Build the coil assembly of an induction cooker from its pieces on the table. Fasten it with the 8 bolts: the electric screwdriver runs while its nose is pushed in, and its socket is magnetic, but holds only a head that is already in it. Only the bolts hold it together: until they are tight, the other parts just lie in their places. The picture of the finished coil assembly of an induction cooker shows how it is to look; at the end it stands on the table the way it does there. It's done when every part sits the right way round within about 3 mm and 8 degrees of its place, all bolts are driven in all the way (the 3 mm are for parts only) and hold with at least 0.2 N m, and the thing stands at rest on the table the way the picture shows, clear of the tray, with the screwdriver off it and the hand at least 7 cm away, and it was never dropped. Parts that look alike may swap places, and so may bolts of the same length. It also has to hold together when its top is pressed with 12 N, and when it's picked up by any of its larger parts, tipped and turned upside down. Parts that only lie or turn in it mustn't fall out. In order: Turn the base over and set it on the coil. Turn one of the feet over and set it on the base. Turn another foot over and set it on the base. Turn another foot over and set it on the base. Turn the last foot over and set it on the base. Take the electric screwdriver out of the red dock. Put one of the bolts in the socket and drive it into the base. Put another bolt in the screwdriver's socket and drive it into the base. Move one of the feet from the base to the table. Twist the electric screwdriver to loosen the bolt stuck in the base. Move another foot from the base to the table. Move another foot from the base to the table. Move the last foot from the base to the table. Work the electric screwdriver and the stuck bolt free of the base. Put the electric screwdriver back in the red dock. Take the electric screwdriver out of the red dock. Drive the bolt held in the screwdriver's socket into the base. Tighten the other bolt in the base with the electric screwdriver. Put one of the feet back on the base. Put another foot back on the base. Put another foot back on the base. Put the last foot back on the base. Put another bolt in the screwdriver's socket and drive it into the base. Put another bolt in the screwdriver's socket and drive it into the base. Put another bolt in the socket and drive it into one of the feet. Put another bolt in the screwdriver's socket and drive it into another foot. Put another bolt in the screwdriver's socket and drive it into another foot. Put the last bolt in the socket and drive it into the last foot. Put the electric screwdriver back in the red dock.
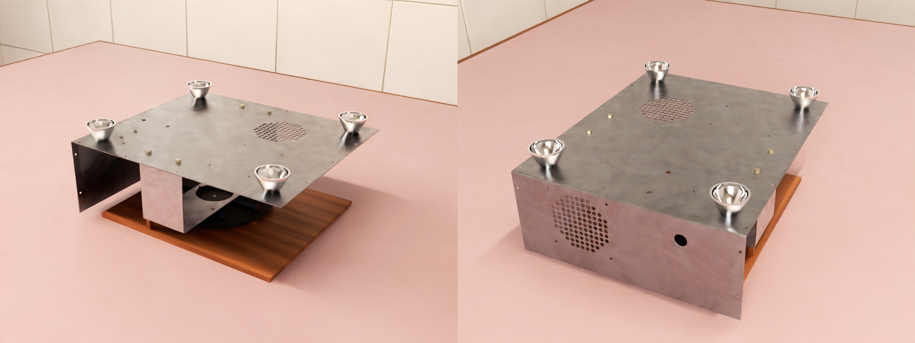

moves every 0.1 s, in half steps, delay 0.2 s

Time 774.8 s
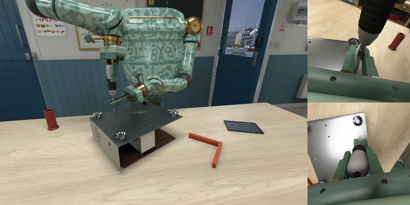C521 R458531390487598487428500569031e396460408 L454555387418526449447500585015e547548470

L486498488
L487498487
L486498488
R501498502 L501498502
hold
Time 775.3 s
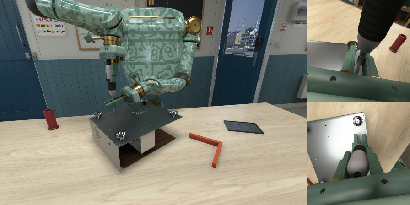C521 R458531389487598487428500569031e396460408 L452555385418526449447500585015e545547468

hold
L501500502
hold
R501498502 L500500500500500500500
hold
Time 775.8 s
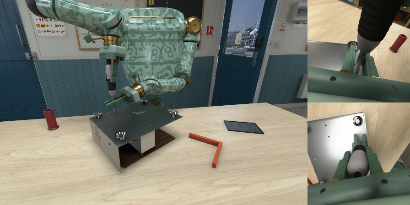C521 R458531389487598487428500569031e396460408 L452555385418526449447500585015e545547468

hold
R501498502
hold
hold
L500498500
